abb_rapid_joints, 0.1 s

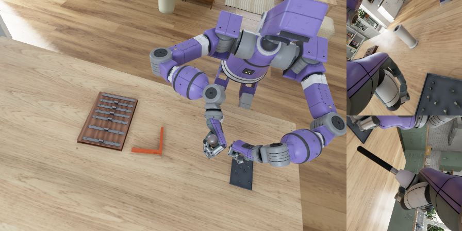R joints 112 50 -71 114 39 -61 -12, 639 -153 194, 71 -37 -59, 45 89 -2, 0, tips 35 62 104, 20 36 70, 6 36 70, -9 32 65. L joints 111 25 -78 78 111 -76 -84, 530 -6 57, 15 -12 -98, 62 78 0, 0, tips 18 -40 106, 19 -52 108, 7 -45 63, -11 -43 56. Torso joints 300. Base. Camera 1021 -255 902, -59 -5 -81, -26 96 13
T_ROB_R: MoveAbsJ [111.5,49.9,-70.6,114.3,39.5,-61.0,-12.5], vmax, fine, tool0;
T_ROB_R: g_MoveTo 0.0;
T_ROB_R: Set_thumb [34.9,61.7,103.7];
T_ROB_R: Set_index [19.6,35.7,69.9];
T_ROB_R: Set_middle [5.6,35.5,69.7];
T_ROB_R: Set_ring [-9.1,31.7,64.8];
T_ROB_L: MoveAbsJ [110.8,24.7,-78.2,78.1,110.9,-76.1,-84.1], vmax, fine, tool0;
T_ROB_L: g_MoveTo 0.0;
T_ROB_L: Set_thumb [17.5,-39.7,106.0];
T_ROB_L: Set_index [19.0,-52.2,107.9];
T_ROB_L: Set_middle [6.8,-45.1,63.1];
T_ROB_L: Set_ring [-10.7,-42.9,55.8];
Set_torso [300.3];
Set_base [0.0,0.0,0.0];

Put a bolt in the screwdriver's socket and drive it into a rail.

T_ROB_R: MoveAbsJ [110.1,52.5,-71.6,108.6,50.9,-55.5,-14.1], vmax, fine, tool0;
T_ROB_R: Set_thumb [33.9,64.5,102.2];
T_ROB_R: Set_index [21.0,47.6,58.8];
T_ROB_R: Set_middle [6.1,42.6,55.6];
T_ROB_R: Set_ring [-9.4,40.7,51.8];
T_ROB_L: MoveAbsJ [107.8,25.6,-77.5,88.1,107.1,-67.6,-80.7], vmax, fine, tool0;
T_ROB_L: Set_thumb [17.5,-42.7,105.0];
T_ROB_L: Set_index [20.0,-47.3,104.9];
T_ROB_L: Set_middle [6.8,-45.2,63.1];
T_ROB_L: Set_ring [-10.7,-42.9,55.7];
Set_torso [298.5];
Set_base [-0.1,-0.1,0.0];
